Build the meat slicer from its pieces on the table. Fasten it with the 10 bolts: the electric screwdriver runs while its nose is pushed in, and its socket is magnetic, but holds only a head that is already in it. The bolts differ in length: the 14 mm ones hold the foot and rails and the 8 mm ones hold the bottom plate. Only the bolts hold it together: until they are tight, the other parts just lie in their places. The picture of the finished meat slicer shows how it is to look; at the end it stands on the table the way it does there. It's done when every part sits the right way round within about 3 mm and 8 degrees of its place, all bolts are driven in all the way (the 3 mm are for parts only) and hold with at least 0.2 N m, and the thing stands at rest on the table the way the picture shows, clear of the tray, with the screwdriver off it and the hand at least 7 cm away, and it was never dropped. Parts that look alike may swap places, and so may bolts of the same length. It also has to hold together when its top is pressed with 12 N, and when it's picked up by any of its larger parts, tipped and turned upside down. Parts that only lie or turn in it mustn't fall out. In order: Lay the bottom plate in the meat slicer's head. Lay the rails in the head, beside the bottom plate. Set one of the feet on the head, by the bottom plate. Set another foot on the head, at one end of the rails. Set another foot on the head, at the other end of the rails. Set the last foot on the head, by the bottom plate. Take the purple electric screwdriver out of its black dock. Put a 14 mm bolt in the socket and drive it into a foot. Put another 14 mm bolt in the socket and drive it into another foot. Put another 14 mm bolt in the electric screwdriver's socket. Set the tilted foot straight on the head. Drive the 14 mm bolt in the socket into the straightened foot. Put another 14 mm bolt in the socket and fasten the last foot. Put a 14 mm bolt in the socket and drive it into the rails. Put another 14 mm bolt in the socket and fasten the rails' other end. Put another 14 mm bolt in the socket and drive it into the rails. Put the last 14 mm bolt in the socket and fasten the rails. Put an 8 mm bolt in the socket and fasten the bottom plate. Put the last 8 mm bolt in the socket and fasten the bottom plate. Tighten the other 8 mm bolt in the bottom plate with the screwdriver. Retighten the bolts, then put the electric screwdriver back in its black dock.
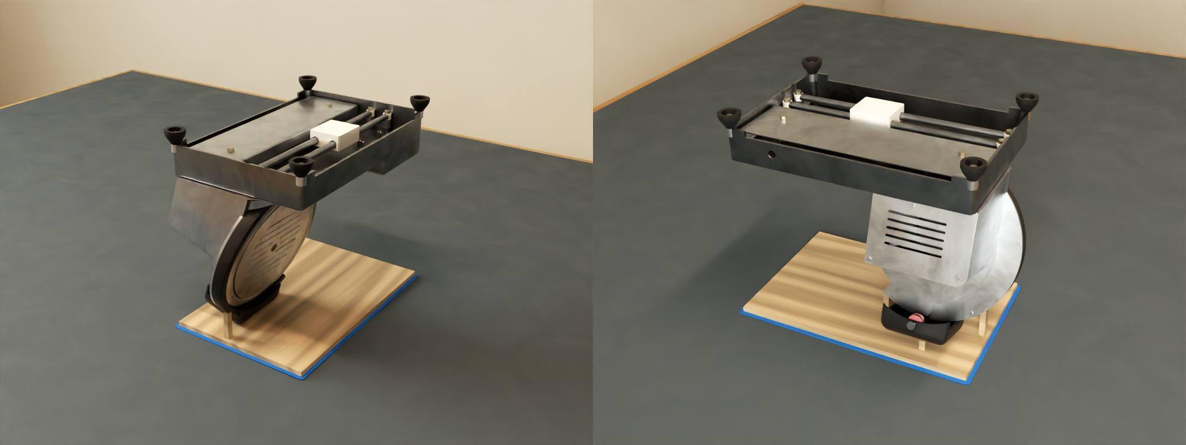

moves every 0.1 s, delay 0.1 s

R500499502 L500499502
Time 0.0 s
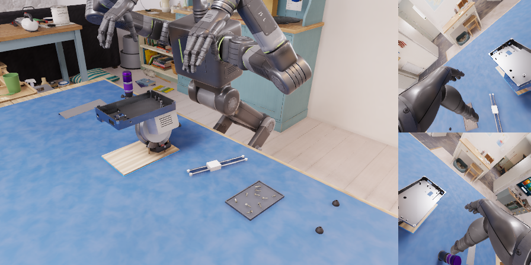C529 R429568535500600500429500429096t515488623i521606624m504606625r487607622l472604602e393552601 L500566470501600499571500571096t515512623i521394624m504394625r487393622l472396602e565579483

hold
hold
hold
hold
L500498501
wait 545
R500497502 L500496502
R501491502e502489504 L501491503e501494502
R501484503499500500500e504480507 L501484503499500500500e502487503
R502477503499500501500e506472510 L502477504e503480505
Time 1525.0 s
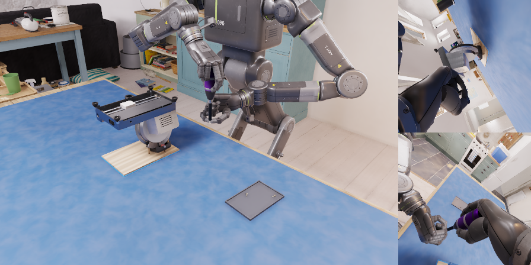C529 R506591490502600498562497422028t517527625i524570625m507570625r490543556l478542551e444570566 L506623488458519411590500457000t518459606i519446607m507456566r490458559l478460554e623597510

R499499501500501500500
Rt502532487
hold
hold
Re516523499
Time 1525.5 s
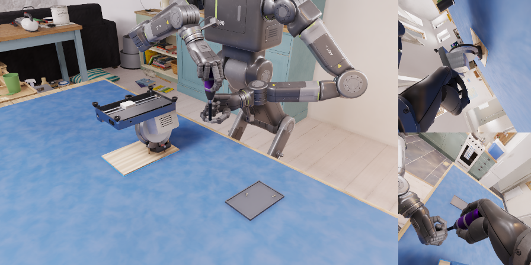C529 R506591490502600498559497420028t517527625i524570625m507570625r490543556l478542551e444570567 L506623488458519411590500457000t518459606i519446607m507456566r490458559l478460554e623597510

hold
hold
L500498501
hold
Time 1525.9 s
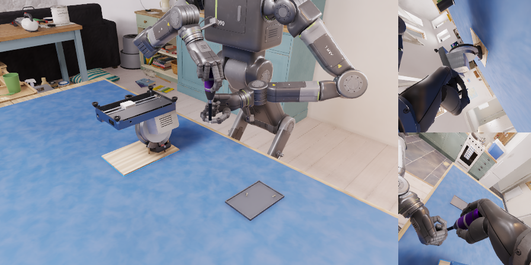C529 R506591490502600498559497420028t517527625i524570625m507570625r490543556l478542551e448576566 L506623488458519411590500457000t518459606i519446607m507456566r490458559l478460554e623597510

L499500501
L499501501
Rt503532487 L499503500
L500504500
L500505501
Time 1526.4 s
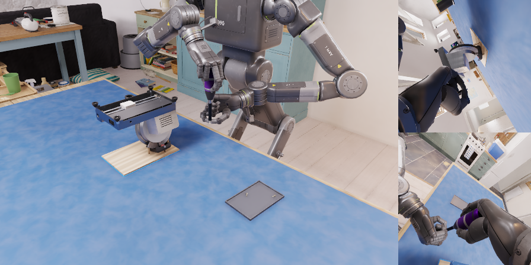C529 R506591490502600498560497420028t517527625i524570625m507570625r490543556l478542551e448576566 L506623488458519411590500457000t518459606i519446607m507456566r490458559l478460554e623597510

L499506502
L499506502
L501506503
L502504505i500502499
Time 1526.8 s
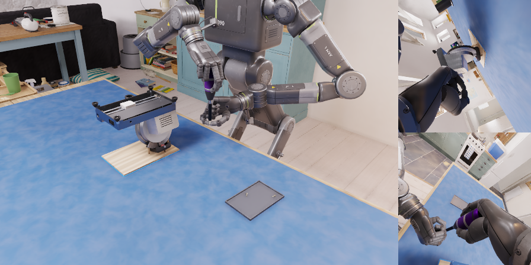C529 R506591490502600498560497420028t518527625i524570625m507570625r490543556l478542551e448576566 L506626488458519411590500457000t518459605i519446607m507456566r490458559l478460554e623598511

L502503505t500499500
hold
L499498500
Li500501500
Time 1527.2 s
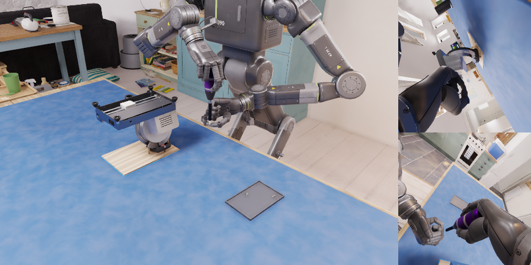C529 R506591490502600498560497420028t518527625i524570625m507570625r490543556l478542551e448576566 L507628489458519411590500457000t518458605i519447607m507456566r490458559l478460554e624599513

Lt500499499
hold
hold
hold
hold
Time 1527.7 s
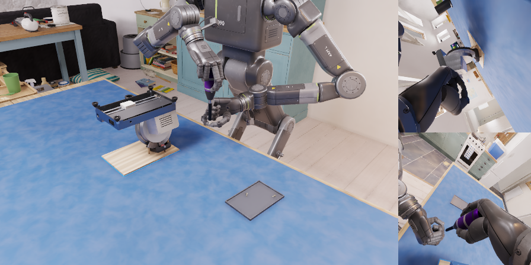C529 R506591490502600498560497420028t518527625i524570625m507570625r490543556l478542551e448576566 L507627489458519411590500457000t518459605i519448607m507456566r490458559l478460554e624598513

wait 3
L499499500
hold
L500500502
L501501503
hold
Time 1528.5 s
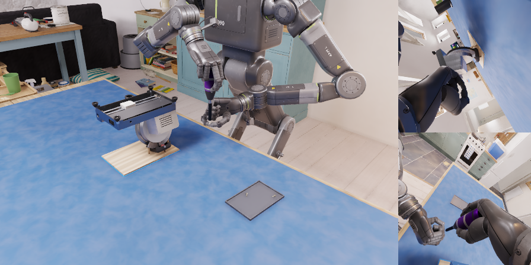C529 R506591490502600498560497420028t518527625i524570625m507570625r490543556l478542551e448576566 L507627489458519411590500457000t518459605i519448607m507456566r490458559l478460554e624599513

hold
hold
hold
hold
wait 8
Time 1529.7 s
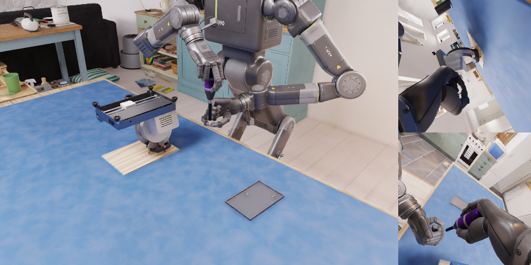C529 R506591490502600498560497420028t518527625i524570625m507570625r490543556l478542551e448576566 L507628489458519411590500457000t518459605i519448607m507456566r490458559l478460554e624599513

hold
Rt502532487
hold
hold
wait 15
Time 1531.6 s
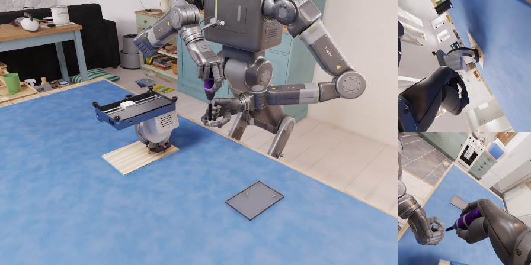C529 R506591490502600498560497420028t518527625i524570625m507570625r490543556l478542551e448576566 L507628489458519411590500457000t518459605i519448607m507456566r490458559l478460554e624599513

hold
hold
hold
hold
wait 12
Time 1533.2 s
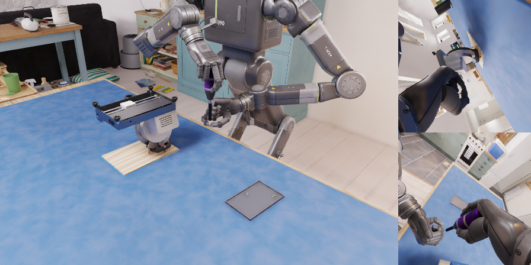C529 R506591490502600498560497420028t518527625i524570625m507570625r490543556l478542551e448576566 L507628489458519411590500457000t518459605i519448607m507456566r490458559l478460554e624599513

hold
hold
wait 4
R499495501 L501499502501499500500t500501500i500499500m500500502r500500502l501500501
R497492501499501500500 L504499501502498501500t500505501i499495501m500502504l501501503
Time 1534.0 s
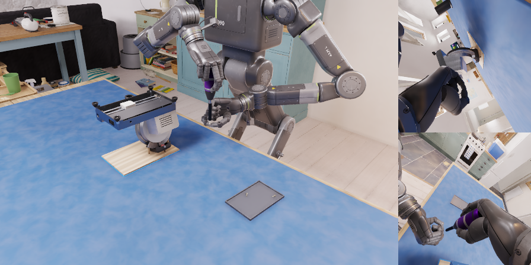C529 R506591490502600498560497420028t518527625i524570625m507570625r490543556l478542551e448576566 L507628489458519411590500457000t518459605i519448607m507456566r490458559l478460554e624599513

R493488500497502499500 L509500495506495502500t500508502i499492501m500502505r501503504
R487486499494503498500m499484493 L513502486510492504500t500507501r500502504l500502503
R480483497491504496500 L518505475515487506500m500500502r500501504l500501502
R474483495489505495500 L523507465519483507500m500499502r500500502l500500502
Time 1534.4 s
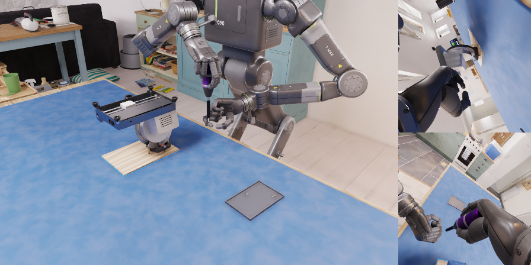C529 R503587489503600494558493418028t518527625i524570625m507570625r490543556l478542551e447576567 L510628487463525411593506463001t518465607i518441608m507458571r490461563l479461557e626597514

R469483495487506495500 L526508458523480509500r500499502
R467482495486506495500 L527508454525479509500e508487490
R466481496486506495500 L527507453526478509500m500499501
R465480496486506496500 L527506453527477509500
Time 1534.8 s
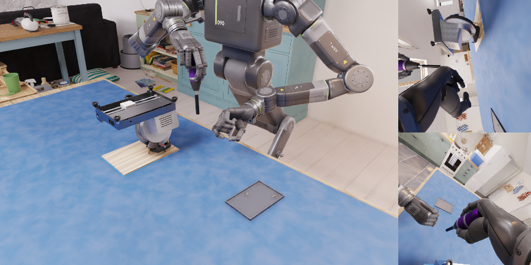C529 R492581486509597477550476417028t518527625i524570625m506569625r490543556l478542551e441579575 L521633472481548415597524492003t518467607i518439608m507457573r490460566l479461559e629594513

R464479498487506496500 L526506456528477510500
R463478500488506497500t501532487 L524505458528477510500
R461478501491505498500 L522504462527476509500e500481477
R458478501494505499500 L521503466527475508500
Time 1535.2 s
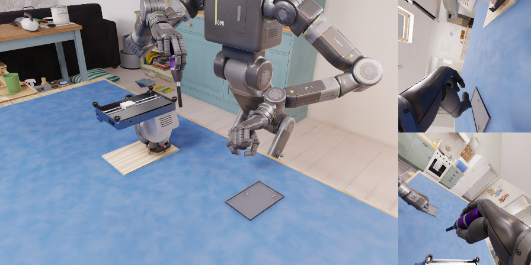C529 R478573484511591459541458419028t518527625i524570625m506569625r490543556l478542551e437581583 L532637454496576435589532532004t518467607i518439608m507457574r490460566l479461559e631587507

R454479499498506500500 L520502471526475508500
R452481498502506501500m500484494 L519502474524474508500
R448485495508507501500 L518501478521473507500
R446490493514508501500 L517502481518471506500
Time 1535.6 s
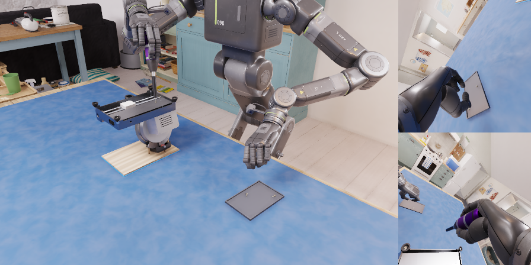C529 R460565483508589455535455418028t517527625i524570625m506569625r490543556l478542551e432577587 L541639443503594467567523571004t518467607i518439608m507457574r490460566l479461559e630582499

R443497489518509502500 L517502483515470505500
R444502487521509502500 L516504485512471505500
R450507487521508501500 L515505488508474504500
R459509489518507501500 L513508491505478503500
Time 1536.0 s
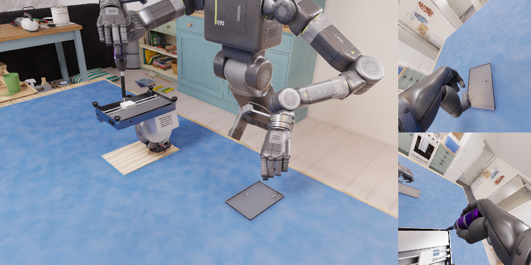C529 R438565480503597476526476406028t517527625i524570625m506569625r490543556l478542551e429562580 L547640436503599490532509594004t518467607i518439608m507457574r490460566l479461559e626586498

R471512493513506501500 L510510494503484502500
R482512496509504501500 L506511497502490502500
R491510499 L503509500500495501500
R497506501 L501506501e498502500
